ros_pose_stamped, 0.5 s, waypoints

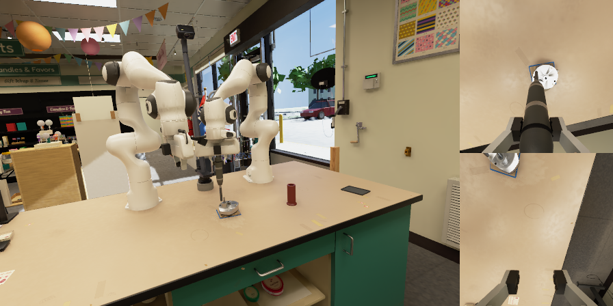R 521 -229 1050, 0 4 -100, 99 12 0, 42. L 347 -27 995, 0 0 -100, 34 94 0, 32. Camera 1318 -375 1227, -91 38 -18, 40 91 -7
right_pose: {position: {x: 0.5213, y: -0.2291, z: 1.0498}, orientation: {x: -0.663, y: -0.748, z: -0.013, w: 0.014}}
right_gripper: {position: 0.0416}
left_pose: {position: {x: 0.3465, y: -0.0274, z: 0.9949}, orientation: {x: 0.173, y: 0.985, z: -0.001, w: 0.000}}
left_gripper: {position: 0.0318}

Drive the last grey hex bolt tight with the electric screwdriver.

right_pose: {position: {x: 0.5212, y: -0.2292, z: 1.0499}, orientation: {x: -0.664, y: -0.747, z: -0.011, w: 0.011}}
left_pose: {position: {x: 0.3467, y: -0.0280, z: 1.0062}, orientation: {x: 0.173, y: 0.985, z: -0.002, w: 0.000}}
left_gripper: {position: 0.0214}
